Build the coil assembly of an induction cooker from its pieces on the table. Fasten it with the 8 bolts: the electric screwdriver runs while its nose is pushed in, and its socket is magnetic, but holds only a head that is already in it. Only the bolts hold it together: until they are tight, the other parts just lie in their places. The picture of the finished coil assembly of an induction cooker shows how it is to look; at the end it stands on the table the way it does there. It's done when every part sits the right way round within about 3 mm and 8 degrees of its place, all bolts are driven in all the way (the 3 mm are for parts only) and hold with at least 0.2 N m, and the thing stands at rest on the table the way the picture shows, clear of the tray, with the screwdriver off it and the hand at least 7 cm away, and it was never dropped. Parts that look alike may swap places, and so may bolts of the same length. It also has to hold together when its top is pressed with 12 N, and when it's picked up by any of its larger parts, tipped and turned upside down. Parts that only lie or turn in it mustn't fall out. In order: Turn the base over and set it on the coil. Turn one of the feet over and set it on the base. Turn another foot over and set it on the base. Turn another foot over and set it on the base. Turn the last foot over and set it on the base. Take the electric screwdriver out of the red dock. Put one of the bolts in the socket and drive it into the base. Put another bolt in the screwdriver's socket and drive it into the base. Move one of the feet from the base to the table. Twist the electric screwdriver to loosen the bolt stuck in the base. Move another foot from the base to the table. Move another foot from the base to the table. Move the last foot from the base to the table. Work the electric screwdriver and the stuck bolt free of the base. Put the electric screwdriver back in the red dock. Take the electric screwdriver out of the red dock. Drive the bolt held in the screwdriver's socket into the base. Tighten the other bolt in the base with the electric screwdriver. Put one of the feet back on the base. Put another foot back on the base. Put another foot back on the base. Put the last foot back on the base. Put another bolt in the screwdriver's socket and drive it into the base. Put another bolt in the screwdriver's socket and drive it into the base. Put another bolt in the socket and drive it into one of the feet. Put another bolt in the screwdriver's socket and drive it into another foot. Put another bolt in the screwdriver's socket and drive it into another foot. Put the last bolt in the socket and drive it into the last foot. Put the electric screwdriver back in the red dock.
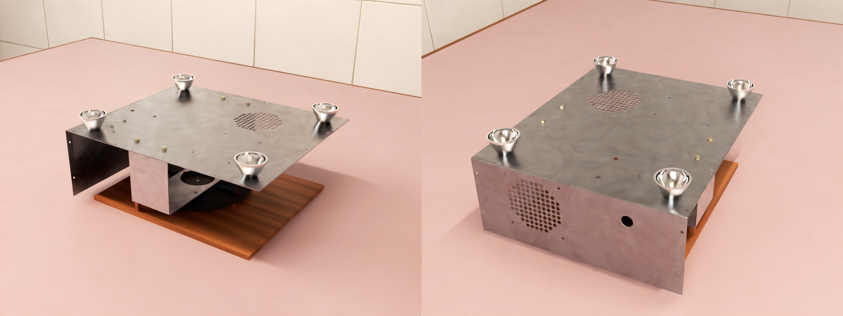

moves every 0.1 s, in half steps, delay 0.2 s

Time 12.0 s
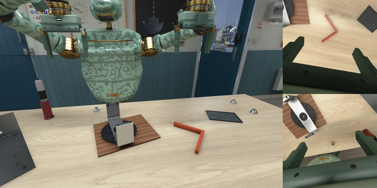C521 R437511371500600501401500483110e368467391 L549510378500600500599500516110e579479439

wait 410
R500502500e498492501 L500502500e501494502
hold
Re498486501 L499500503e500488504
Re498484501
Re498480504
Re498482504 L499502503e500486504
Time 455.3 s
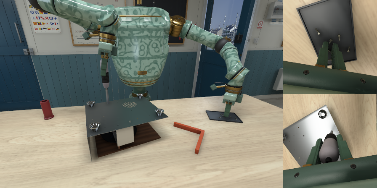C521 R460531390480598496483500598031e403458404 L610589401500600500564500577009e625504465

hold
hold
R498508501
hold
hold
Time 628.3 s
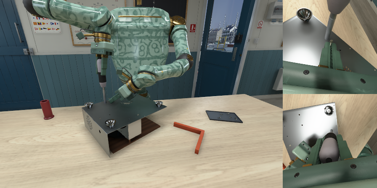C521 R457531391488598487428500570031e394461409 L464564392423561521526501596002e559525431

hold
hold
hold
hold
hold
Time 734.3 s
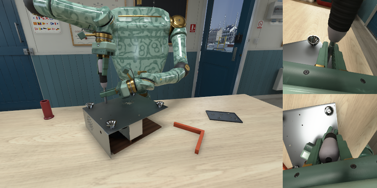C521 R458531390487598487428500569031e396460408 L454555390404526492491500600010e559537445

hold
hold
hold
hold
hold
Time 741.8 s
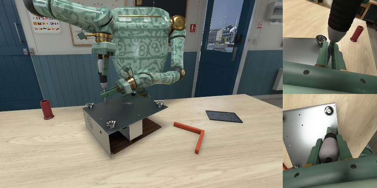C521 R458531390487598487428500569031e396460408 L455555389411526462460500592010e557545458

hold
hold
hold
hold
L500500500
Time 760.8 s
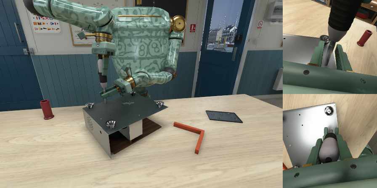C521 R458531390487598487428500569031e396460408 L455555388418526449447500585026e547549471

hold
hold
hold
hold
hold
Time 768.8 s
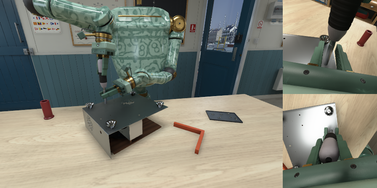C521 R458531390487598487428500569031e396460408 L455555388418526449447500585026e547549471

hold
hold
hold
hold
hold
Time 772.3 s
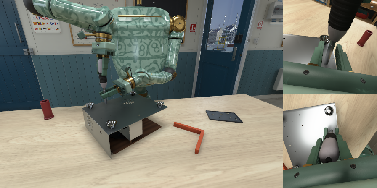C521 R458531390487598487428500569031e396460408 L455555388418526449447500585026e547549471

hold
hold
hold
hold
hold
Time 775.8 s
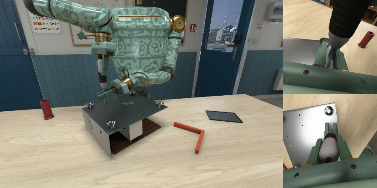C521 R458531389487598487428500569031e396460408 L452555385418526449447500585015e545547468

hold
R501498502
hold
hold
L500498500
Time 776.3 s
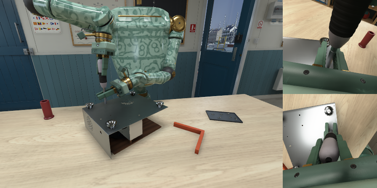C521 R458531389487598487428500569031e396460408 L452555385418526448447501585015e545547468

L504496502
L507496503
hold
L503500501
hold
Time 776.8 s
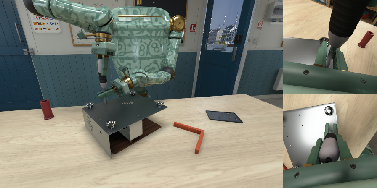C521 R458531389487598487428500569031e396460408 L453555386418526449447500585014e545548468

hold
hold
hold
hold
hold
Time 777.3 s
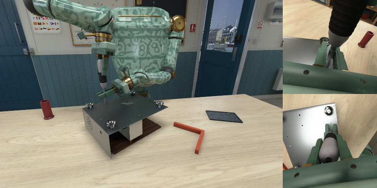C521 R458531389487598487428500569031e396460408 L453555386418526449447500585014e545548468

hold
hold
hold
hold
hold
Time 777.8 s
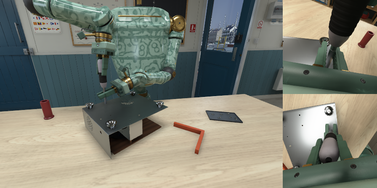C521 R458531389487598487428500569031e396460408 L453555386418526449447500585014e545548468

hold
hold
hold
hold
hold
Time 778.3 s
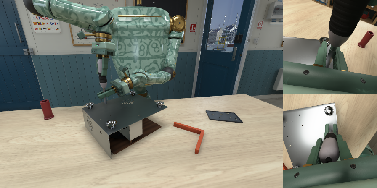C521 R458531389487598487428500569031e396460408 L453555386418526449447500585014e545548468

hold
hold
hold
hold
hold
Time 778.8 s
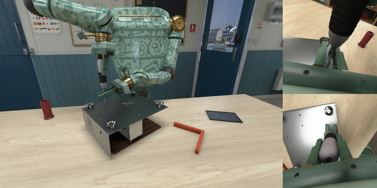C521 R458531389487598487428500569031e396460408 L453555386418526449447500585014e545548468

hold
hold
hold
hold
hold
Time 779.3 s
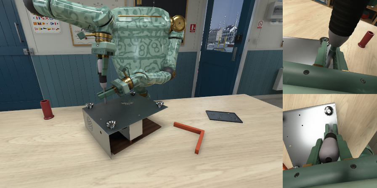C521 R458531389487598487428500569031e396460408 L453555386418526449447500585014e545548468

hold
hold
hold
hold
hold
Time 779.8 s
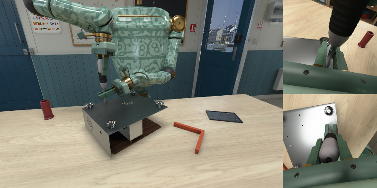C521 R458531389487598487428500569031e396460408 L453555386418526449447500585014e545548468

hold
hold
hold
hold
hold
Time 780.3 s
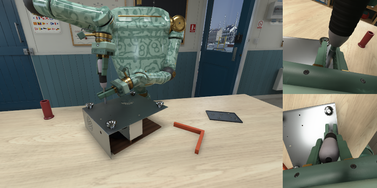C521 R458531389487598487428500569031e396460408 L453555386418526449447500585014e545548468

hold
hold
hold
hold
hold
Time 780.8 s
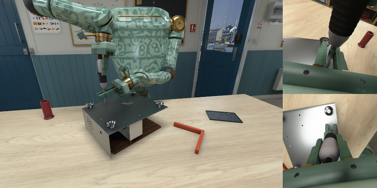C521 R458531389487598487428500569031e396460408 L453555386418526449447500585014e545548468

hold
hold
hold
hold
hold
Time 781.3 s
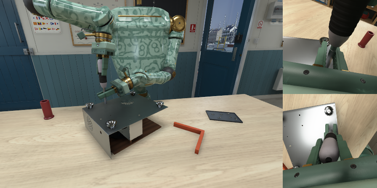C521 R458531389487598487428500569031e396460408 L453555386418526449447500585014e545548468

hold
hold
hold
hold
hold
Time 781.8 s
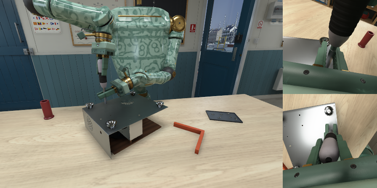C521 R458531389487598487428500569031e396460408 L453555386418526449447500585014e545548468

hold
hold
hold
hold
hold
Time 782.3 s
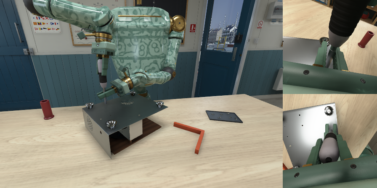C521 R458531389487598487428500569031e396460408 L453555386418526449447500585014e545548468

hold
hold
hold
hold
hold
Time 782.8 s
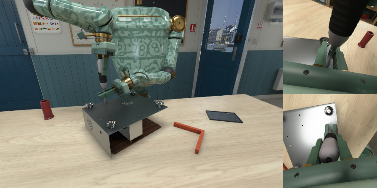C521 R458531389487598487428500569031e396460408 L453555386418526449447500585014e545548468

hold
hold
hold
hold
hold
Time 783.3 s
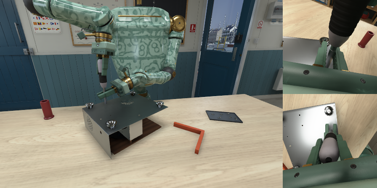C521 R458531389487598487428500569031e396460408 L453555386418526449447500585014e545548468

hold
hold
hold
hold
hold
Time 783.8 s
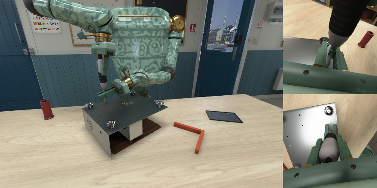C521 R458531389487598487428500569031e396460408 L453555386418526449447500585014e545548468

hold
L502500499500500500514
hold
L501500502
hold
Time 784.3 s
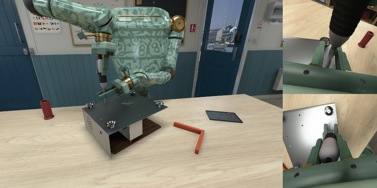C521 R458531389487598487428500569031e396460408 L453555385418526449447500585028e545547468

hold
L503498505
L508498509
L513500513
L518500515e508506521
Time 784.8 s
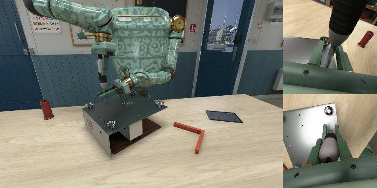C521 R458531389487598487428500569031e396460408 L454555387418526449447500585028e546548469

L522498517e504508530
L525496518
L524496513500504500500
L521496511500512500500
L516496507500520500500
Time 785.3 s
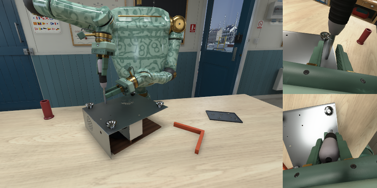C521 R458531389487598487428500569031e396460408 L460555391417526451449500586028e550550475

L513494502500528500500
L511494498502534499500
L510494497502536499500
L510494497500536500500
L507494496500536500500
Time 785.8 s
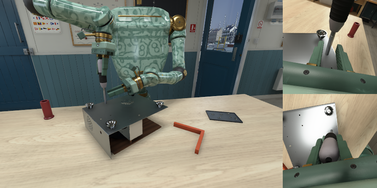C521 R458531389487598487428500569031e396460408 L463554391407527476475500597028e564545458

L505492497500534500500
L505490497499530503500
L505492497499524503500
L506494499500516500500
L504496500500508500500
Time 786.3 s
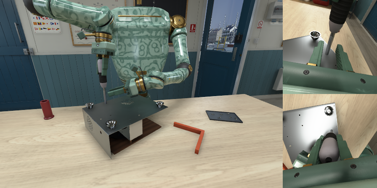C521 R458531389487598487428500569031e396460408 L465552390403526501501500600028e564537446

hold
hold
hold
hold
hold
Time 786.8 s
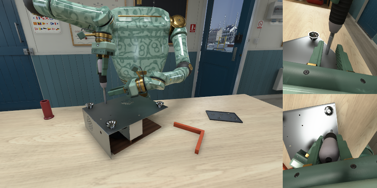C521 R458531389487598487428500569031e396460408 L465552390403526504504500600028e563536444

hold
Le506494494
L499498503e522480478
Le535468465
Le535462461
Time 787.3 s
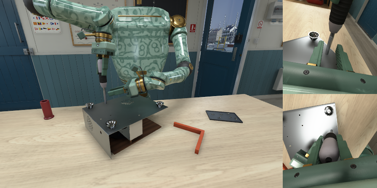C521 R458531389487598487428500569031e396460408 L465552390403526504504500600028e565534442

Le529460462
Le523460465
Le519460465
Le514460468
L502500499e507468477
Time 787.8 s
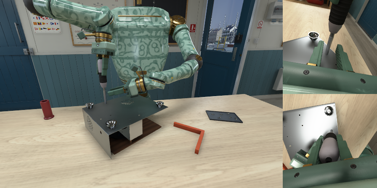C521 R458531389487598487428500569031e396460408 L465552390403526504504500600028e573524432

hold
hold
hold
hold
hold
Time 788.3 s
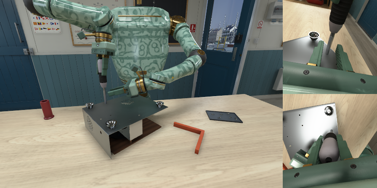C521 R458531389487598487428500569031e396460408 L465552390403526504504500600028e574520430

hold
hold
hold
hold
hold
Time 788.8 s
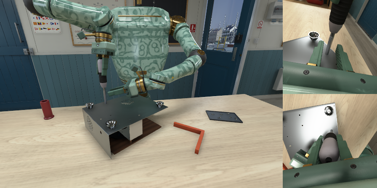C521 R458531389487598487428500569031e396460408 L465552390403526504504500600028e574520430

hold
hold
hold
hold
hold
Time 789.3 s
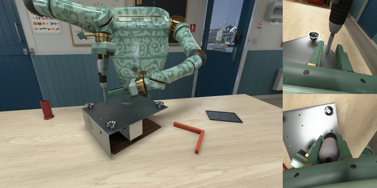C521 R458531389487598487428500569031e396460408 L465552390403526504504500600028e574520430

hold
hold
hold
hold
hold
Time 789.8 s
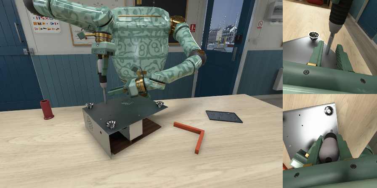C521 R458531389487598487428500569031e396460408 L465552390403526504504500600028e574520430

hold
hold
hold
hold
hold
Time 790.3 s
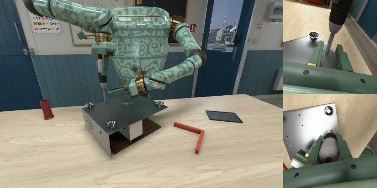C521 R458531389487598487428500569031e396460408 L465552390403526504504500600028e574520430

hold
hold
hold
hold
hold
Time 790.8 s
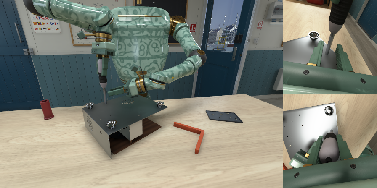C521 R458531389487598487428500569031e396460408 L465552390403526504504500600028e574520430

hold
hold
hold
hold
hold
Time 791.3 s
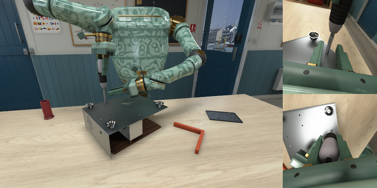C521 R458531389487598487428500569031e396460408 L465552390403526504504500600028e574520430

hold
hold
hold
hold
hold
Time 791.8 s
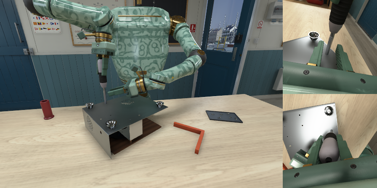C521 R458531389487598487428500569031e396460408 L465552390403526504504500600028e574520430

hold
hold
hold
hold
hold
